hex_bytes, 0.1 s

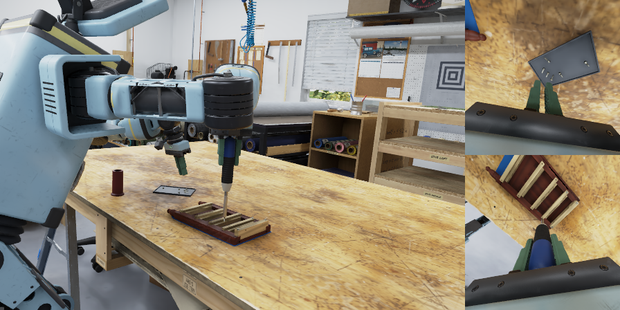R 3 221 1056, 0 100 0, 98 0 22, 32. L -167 360 1462, 27 96 7, -64 12 76, 10. Base. Camera 447, 1 19 98, 100 -6 0

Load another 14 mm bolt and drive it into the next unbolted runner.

7DA801824800800800FFD7E68388177858795FFE91800800800
